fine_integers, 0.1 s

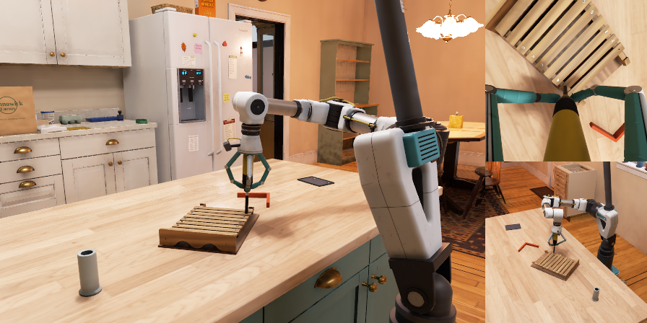R 568 -35 97, 10 0 -100, 70 -71 7, 20, tips 0 -17 166, 15 7 166, -15 7 166. Base. Camera -217 821 446, 67 -72 -20, -73 -68 -1
56770,-3486,9747,28676,11741,1354,2008,0,-1722,16584,1451,681,16599,-1465,660,16575,0,0,0

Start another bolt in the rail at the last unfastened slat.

56285,-3294,9771,28136,11532,2463,477,0,477,15084,-564,-194,15197,1115,-1269,14275,-6,0,0
